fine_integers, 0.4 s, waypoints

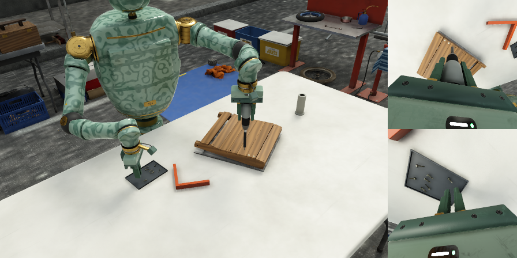R 500 -168 46, 0 2 -100, 88 -48 -1, 10. L 600 253 237, 0 0 -100, -50 -87 0, 36. Base. Camera 1468 -292 893, -77 30 -57, 40 92 -6
50019,-16826,4596,-26841,-15961,-107,974,60009,25271,23735,30327,-8123,-33,3617,0,0,0

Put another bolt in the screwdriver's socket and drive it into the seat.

49979,-16965,4379,-26539,-16649,23,987,59984,25269,23858,30329,-8123,-26,2632,0,-1,0
